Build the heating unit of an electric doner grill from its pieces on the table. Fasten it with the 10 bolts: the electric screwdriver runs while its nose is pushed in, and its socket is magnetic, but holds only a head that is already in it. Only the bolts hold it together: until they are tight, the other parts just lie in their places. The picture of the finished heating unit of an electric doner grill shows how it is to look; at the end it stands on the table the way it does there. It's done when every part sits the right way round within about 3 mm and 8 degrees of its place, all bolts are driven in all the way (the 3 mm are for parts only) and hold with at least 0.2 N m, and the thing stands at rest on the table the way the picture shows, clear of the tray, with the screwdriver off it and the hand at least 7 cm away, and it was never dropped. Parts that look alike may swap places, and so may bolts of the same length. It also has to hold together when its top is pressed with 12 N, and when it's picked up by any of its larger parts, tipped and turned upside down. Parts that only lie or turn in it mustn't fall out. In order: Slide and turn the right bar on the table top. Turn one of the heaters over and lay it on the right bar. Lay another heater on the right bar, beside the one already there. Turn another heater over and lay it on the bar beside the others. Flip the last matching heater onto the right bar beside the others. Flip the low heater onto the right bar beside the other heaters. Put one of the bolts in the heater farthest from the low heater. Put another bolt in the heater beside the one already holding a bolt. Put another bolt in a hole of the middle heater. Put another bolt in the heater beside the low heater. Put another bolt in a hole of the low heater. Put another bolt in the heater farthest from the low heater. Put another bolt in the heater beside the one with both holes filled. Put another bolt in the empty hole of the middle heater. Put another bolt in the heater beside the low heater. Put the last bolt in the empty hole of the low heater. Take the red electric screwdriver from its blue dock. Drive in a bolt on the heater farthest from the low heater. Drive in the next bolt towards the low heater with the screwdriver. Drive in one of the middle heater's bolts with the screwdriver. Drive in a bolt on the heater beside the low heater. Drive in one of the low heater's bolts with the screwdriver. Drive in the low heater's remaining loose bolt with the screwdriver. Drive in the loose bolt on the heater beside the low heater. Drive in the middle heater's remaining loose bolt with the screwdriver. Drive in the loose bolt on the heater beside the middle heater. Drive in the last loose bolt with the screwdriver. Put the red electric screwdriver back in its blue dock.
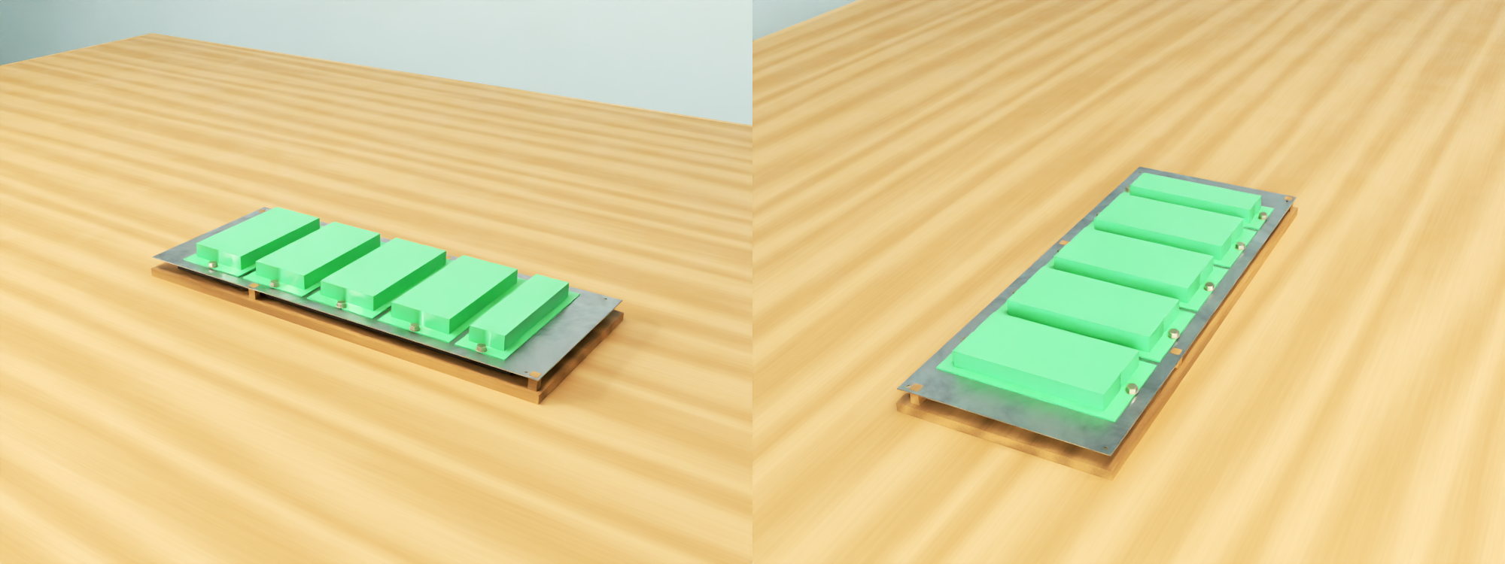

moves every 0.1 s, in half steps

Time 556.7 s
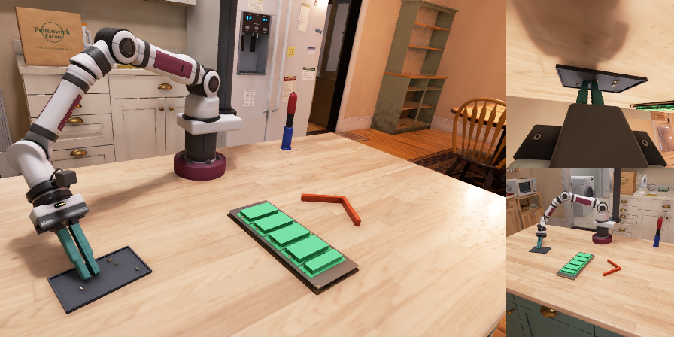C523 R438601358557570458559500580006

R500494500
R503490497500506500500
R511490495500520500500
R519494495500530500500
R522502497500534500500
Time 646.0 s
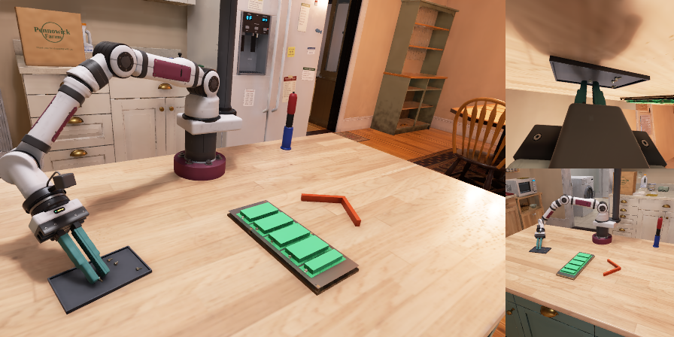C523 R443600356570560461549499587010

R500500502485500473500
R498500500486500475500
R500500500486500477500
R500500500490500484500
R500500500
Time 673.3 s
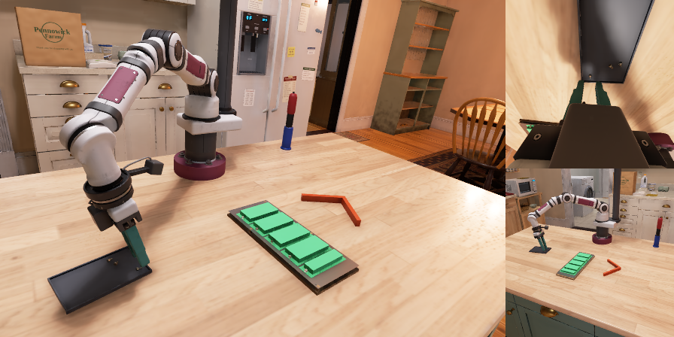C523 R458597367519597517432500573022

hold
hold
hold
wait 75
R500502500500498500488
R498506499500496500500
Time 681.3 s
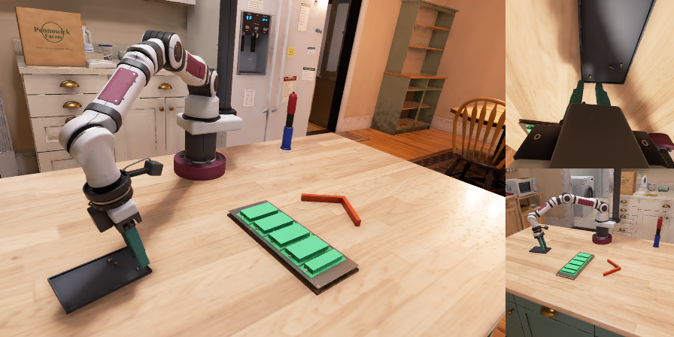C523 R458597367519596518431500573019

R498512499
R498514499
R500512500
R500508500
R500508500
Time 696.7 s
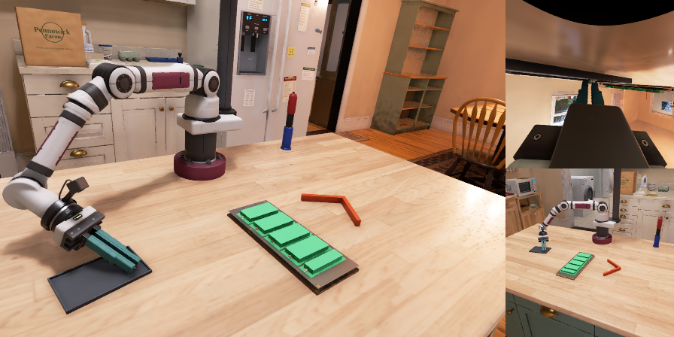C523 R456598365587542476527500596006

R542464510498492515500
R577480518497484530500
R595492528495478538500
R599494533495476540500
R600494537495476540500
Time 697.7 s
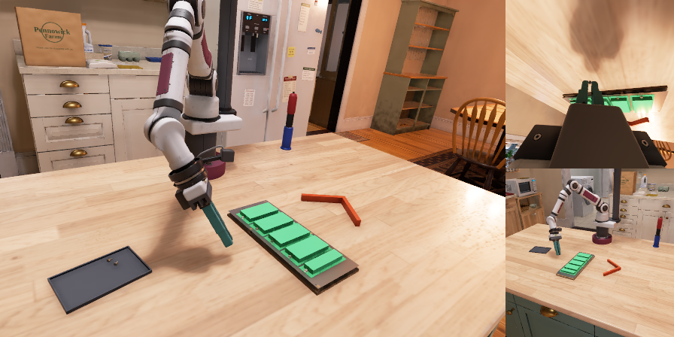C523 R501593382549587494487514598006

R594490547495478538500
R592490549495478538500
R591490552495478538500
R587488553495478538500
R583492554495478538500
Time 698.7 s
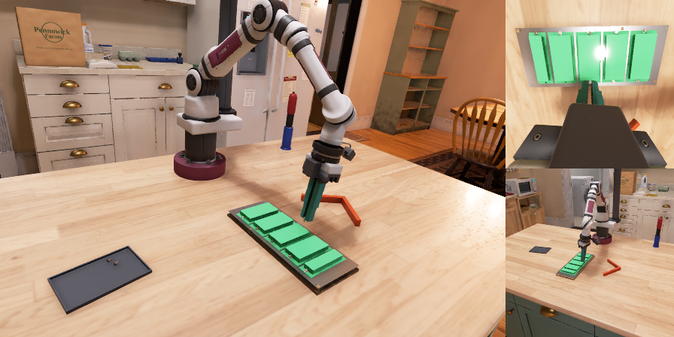C523 R542592407487599491448501585006

R510520508499496504500
hold
hold
hold
hold
hold
R500500500
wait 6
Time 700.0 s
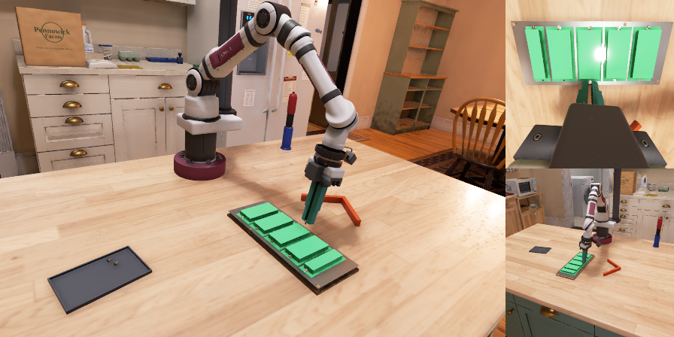C523 R543594408486599490447501585006

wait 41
R500502500
R502504500
R504508499
R502512501
R500514500
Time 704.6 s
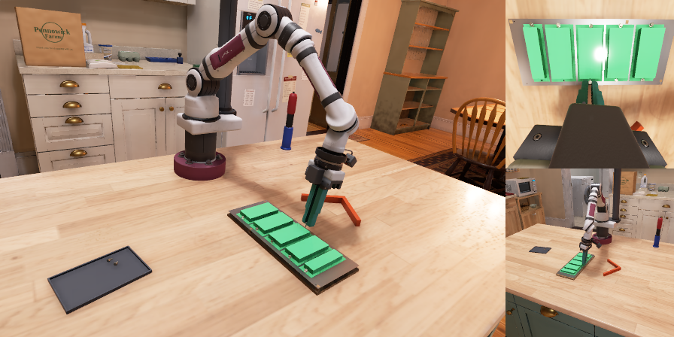C523 R543596408486598490447501585006

R500512500
R500508500
R500506500
R500504500
hold
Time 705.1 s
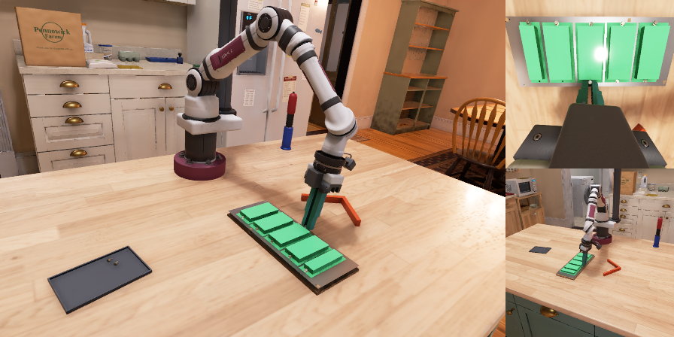C523 R543597407486599490447501585006

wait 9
R500502500
hold
R500504500
R500504500
R500504500
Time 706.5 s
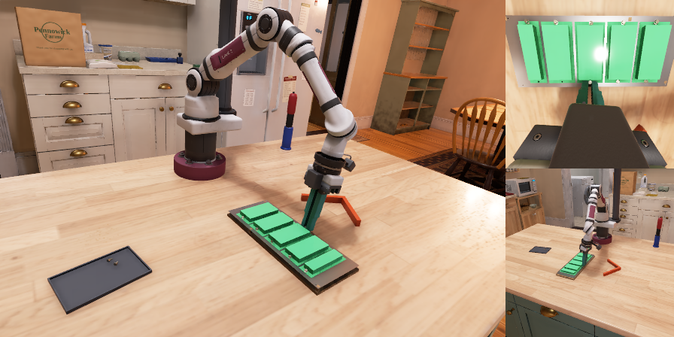C523 R543598408486599490447501585006

R500504500
R500504500498500500500
R500504500
R500504500
hold
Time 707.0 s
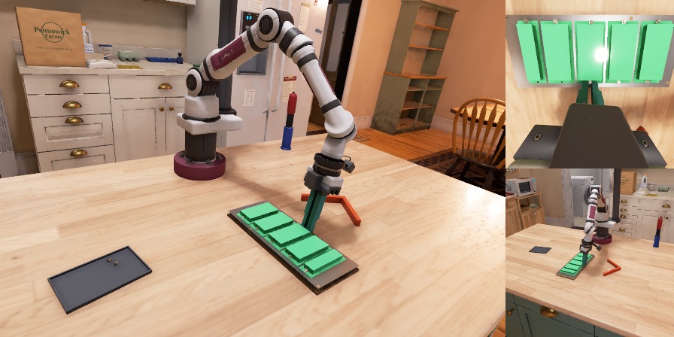C523 R543599407486598489447502585006

R500502500
R500502500500500500514
R500502500500500500505
hold
hold
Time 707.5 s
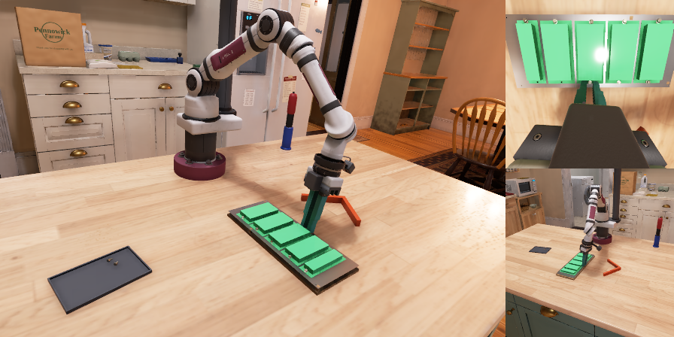C523 R543599407486598489447502585011

hold
hold
hold
hold
hold
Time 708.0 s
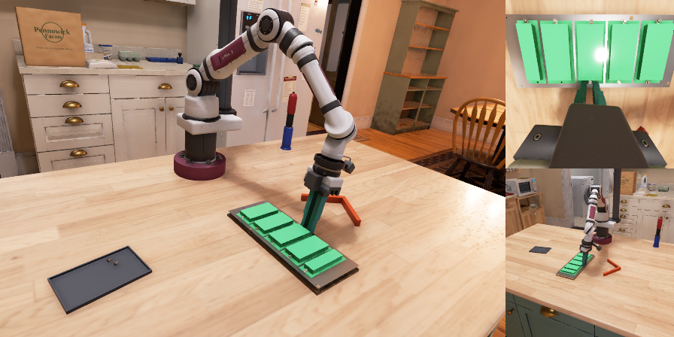C523 R543599407486598489447502585011

hold
hold
hold
hold
hold
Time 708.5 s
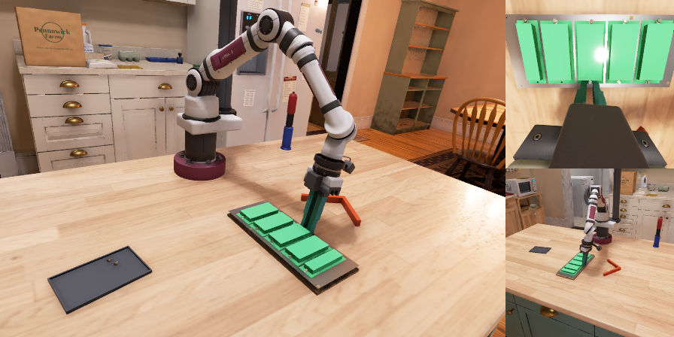C523 R543599407486598489447502585011

hold
hold
hold
hold
hold
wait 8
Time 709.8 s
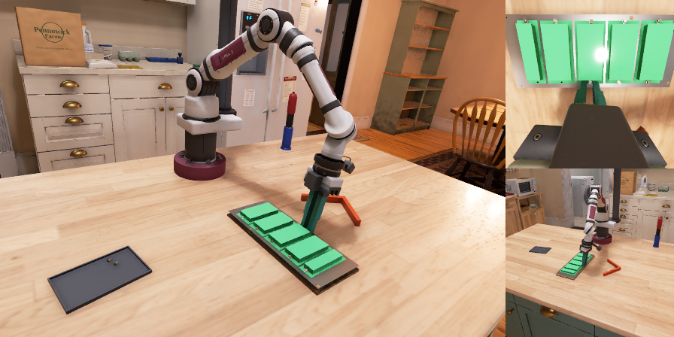C523 R543599407486598489447502585011

hold
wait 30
R500492500
R500472500
R486464495500496500500
R455478478504486499500
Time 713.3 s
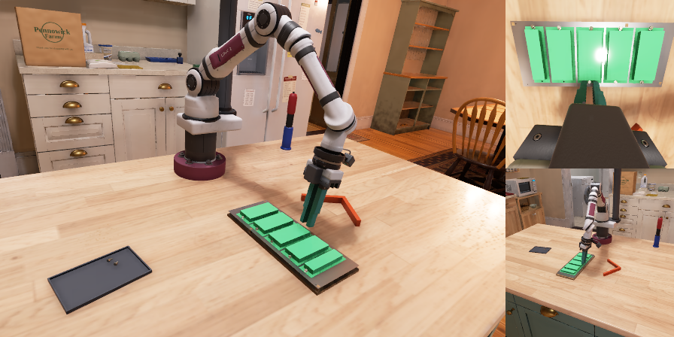C523 R541594407486598489445502584011

R425494465506476499511
R411500458506472499500
R408500459506472499500
R404500460506472499500
R404500462506470499500
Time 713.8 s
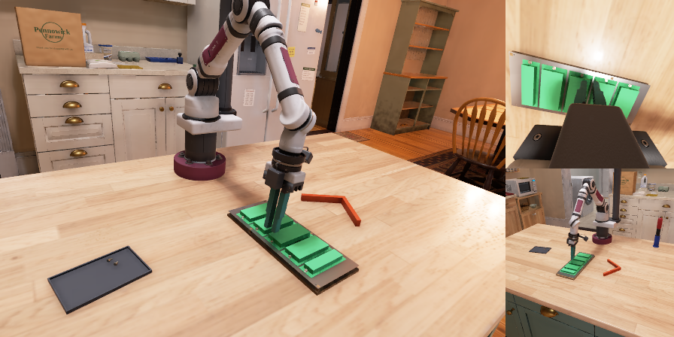C523 R518594397492599492427499568015

R405500464506470499500
R405500464506470499500
R402500462504472499500
R399498459503472497500
R397496459503470497500
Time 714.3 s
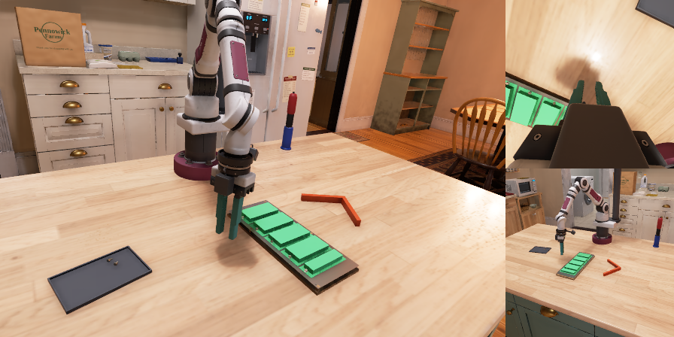C523 R493594387497600496412500547022

R400494461504470499500
R404494460502470500500
R406494459501470498500
R405498457503470497500
R405502455503472497500
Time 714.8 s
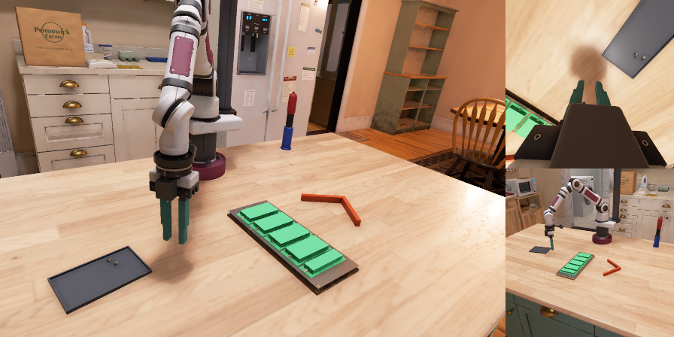C523 R469593377502600499402502522022

R402508454501472498500
R403510456501472498500
R406508461500472498500
R421508470500476498500
R452520481500486500500
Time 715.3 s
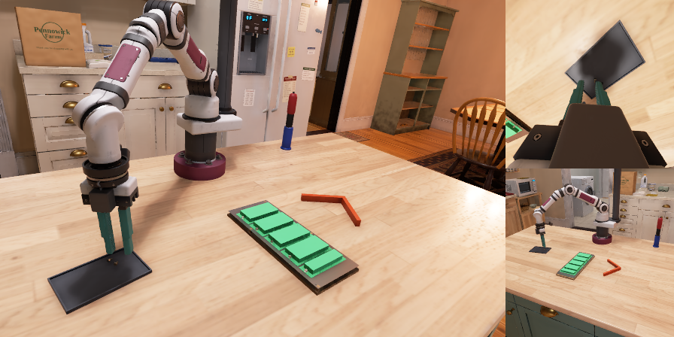C523 R447595368506600501400506499022

R479528491500494500500
hold
hold
hold
hold
hold
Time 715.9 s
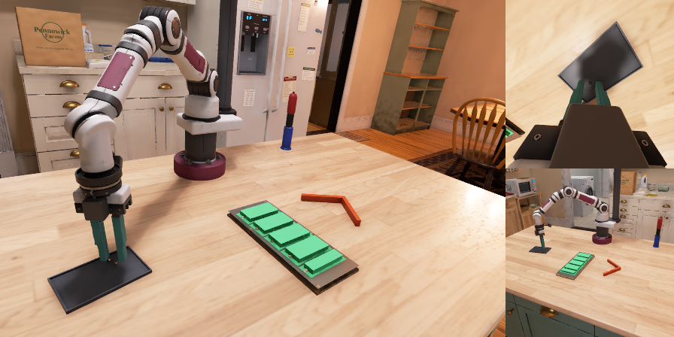C523 R446598367506600501400506498022

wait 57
R500500500500500500488
R500504500500500498500
R500508502499500494500
R501510504498500492500
R500510502
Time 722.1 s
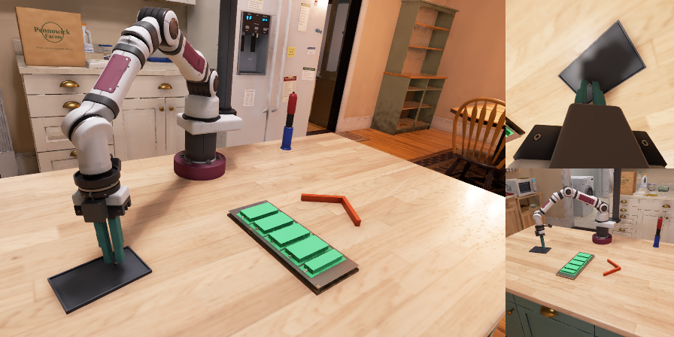C523 R446599368510600500400510498010

R498510500
R500510500
R500508500
R500506500
R500506500
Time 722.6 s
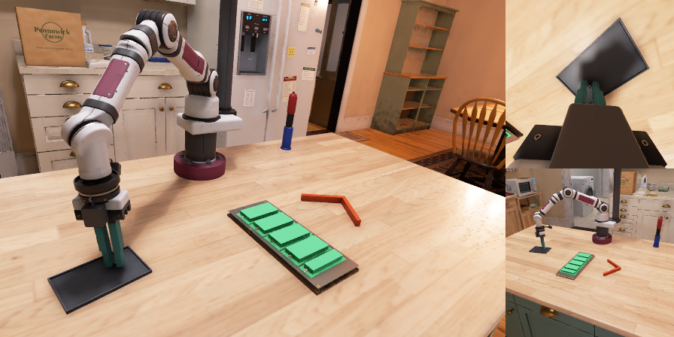C523 R446601368510600500401510498010

R500506498
R500506498
R500504498500500500490
hold
hold
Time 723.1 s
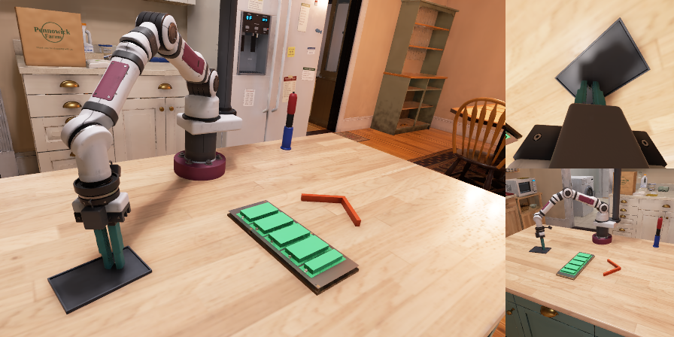C523 R446602367510600500401510498006

hold
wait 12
R500498502
R500494502
R502490500500490502500
R502492500500474502500
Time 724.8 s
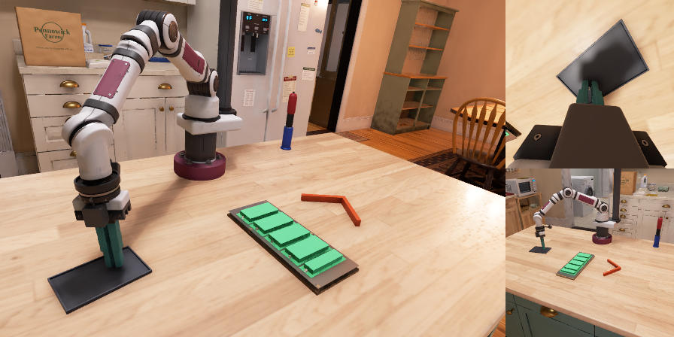C523 R446601368509600501401509493006

R502494500500466502500
R500498500500464502500
R502500500500464502500
R502500500500464502500
R502500501499464502500
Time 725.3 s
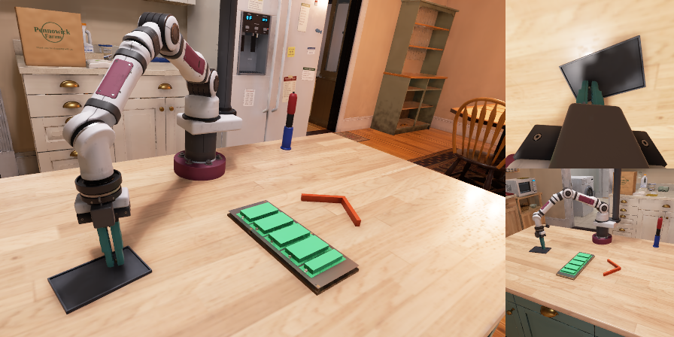C523 R446600368507600504408508462006

R502500501499464502500
R502500501499464502500
R500500500499466502500
R500500500499466502500
R500500502500464500500
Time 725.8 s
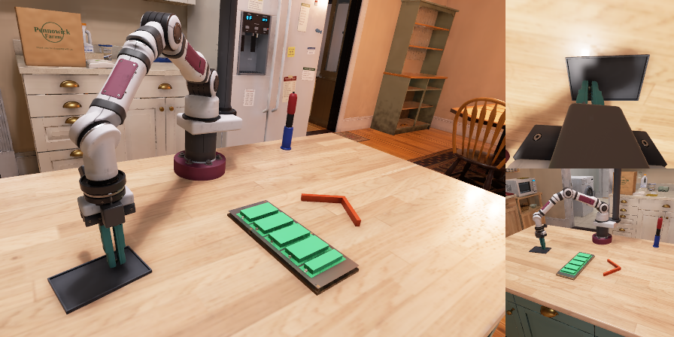C523 R446601368504600504425506435006

R500500502500464500500
R500500502499464502500
R502500500499464502500
R502500500498464500500
R500500502498466500500
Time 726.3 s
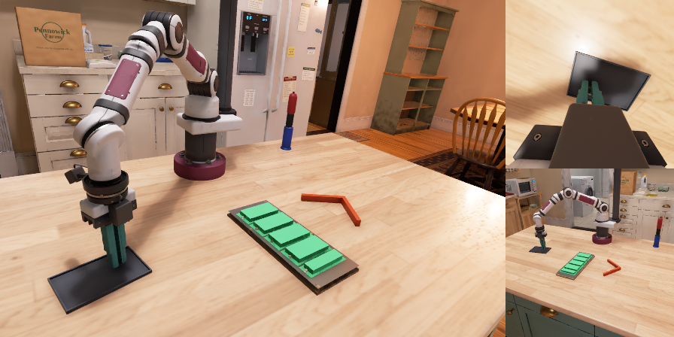C523 R446601368502600504449505414006

R500500502498466500500
R500500502499464502500
R500498502499464502500
R500498502498464500500
R500500502498464500500
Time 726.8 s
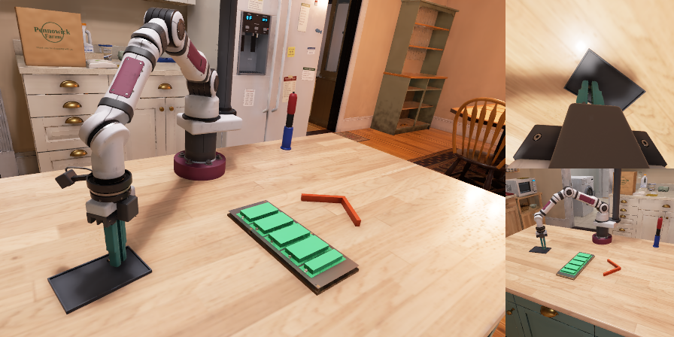C523 R446600369500600503479503402006

R500504502498464500500
R500508502498466500500
R500508500498476500500
R500508500
R500506500
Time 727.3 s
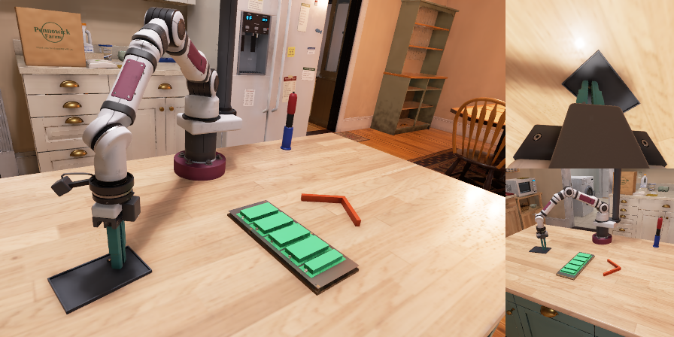C523 R446602369499600502500502400006

R500504500500500500515
R500502500500500500505
hold
hold
hold
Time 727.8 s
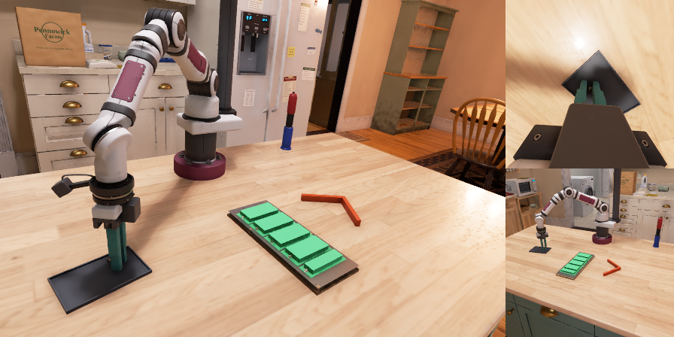C523 R446603369499600502500502400011

R498500500499500506500
R496498501500500516500
R496498501500500525500
R498498499500500527500
R498498499501500529500
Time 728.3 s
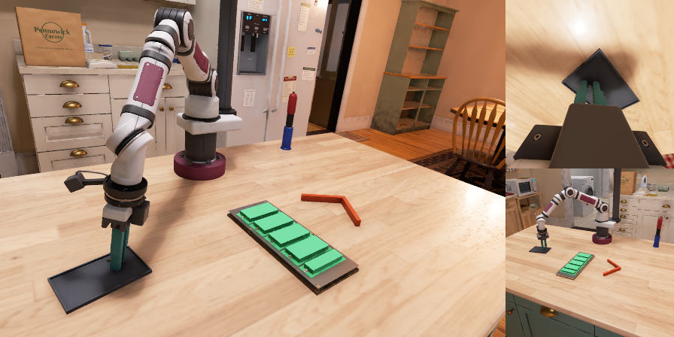C523 R445602369482598501499501400011

R498498500500500533500
R498498500500500535500
R498498500500500535500
R498496500501500537500
R498496500499500537500
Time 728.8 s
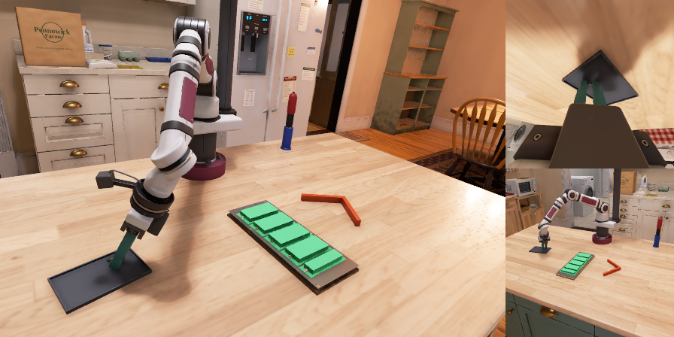C523 R444601369453588502499501400011

R498498499499500537500
R498498499499500537500
R498498500501500537500
R498498500501500537500
R498498500501500537500
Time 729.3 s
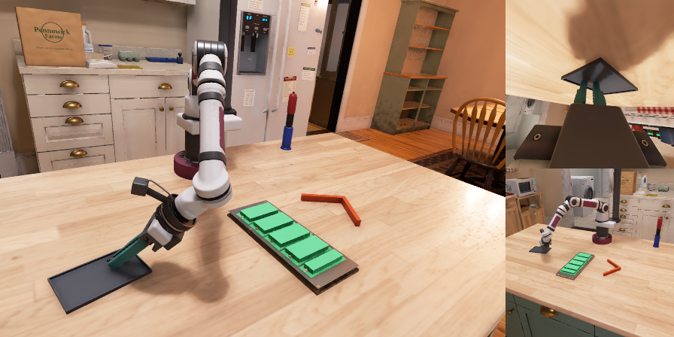C523 R444600369427568501498501400011

R500498500500500535500
R500498500500500533500
R498500500499500531500
R498500500498498527500
R500500500500498525500
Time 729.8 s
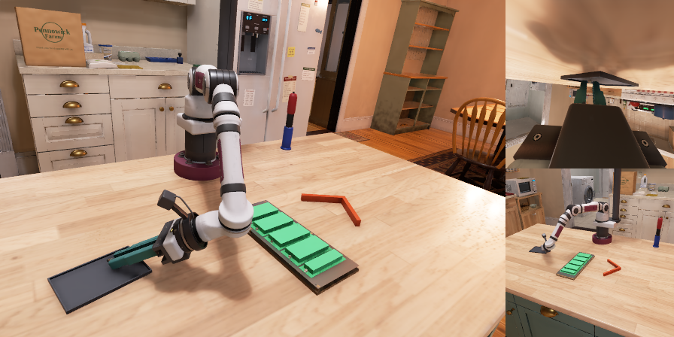C523 R443600369411546501499500400011

R500500500500500516500
hold
hold
hold
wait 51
R502502500
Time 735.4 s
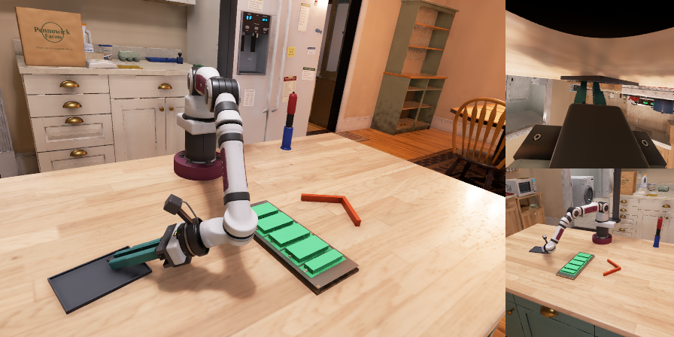C523 R444600369409542501498500400011

R502504501500502500500
R500504502
R498506500500502500489
hold
hold
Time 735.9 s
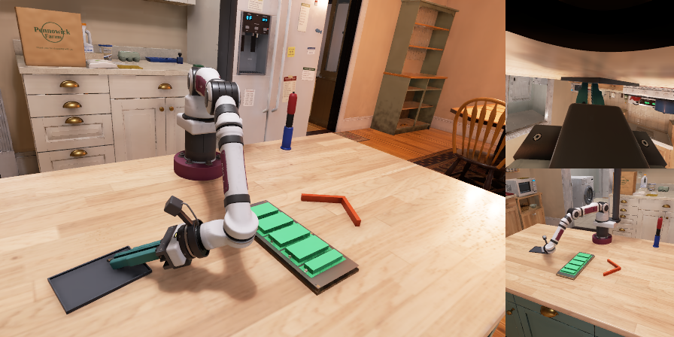C523 R444600369409541503497500400006

hold
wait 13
R502496501
R507476502495502497500
R525464508484508494500
R556472519463520484500
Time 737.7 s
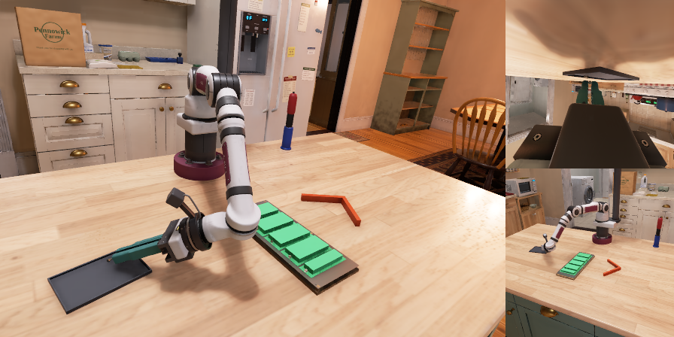C523 R446596370410543502495495400006

R585488529445530478500
R600494529440536474500
R606492528439540472500
R607490525441544469500
R609492525443546469500
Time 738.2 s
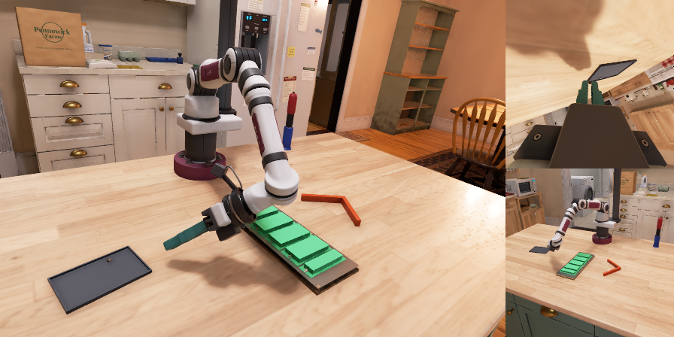C523 R471594377422562500462452421006

R605494526445548470500
R606496528447552470500
R606498530451554469500
R606498528455556468500
R605496526455556468500
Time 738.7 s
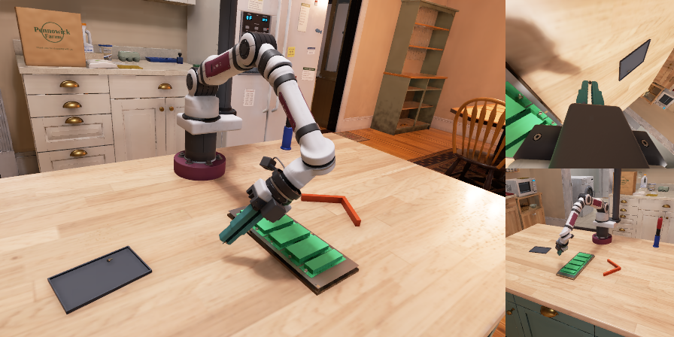C523 R498593383440580498423441474006

R603496526459558467500
R606496530461562466500
R606498530465564467500
R610496527467564467500
R607494525471564466500
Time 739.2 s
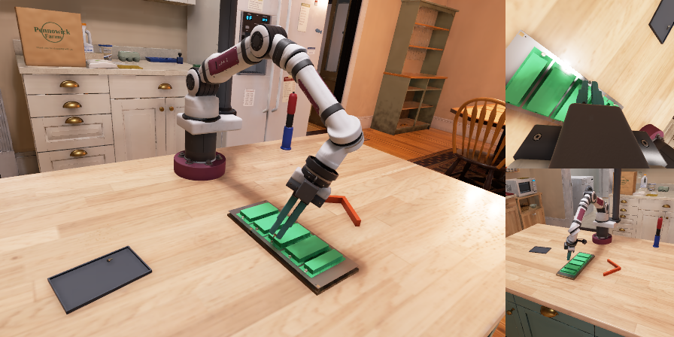C523 R525592390461592494414465536006

R605488526475566465500
R603486524477566464500
R598490523481564465500
R579502518487552470500
R548516511493532481500
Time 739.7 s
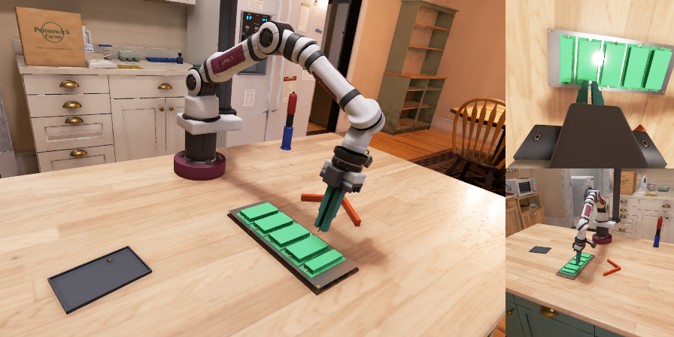C523 R549590395483598491442497581006

R522522505498516490500
R509516502
hold
R500500500
hold
hold
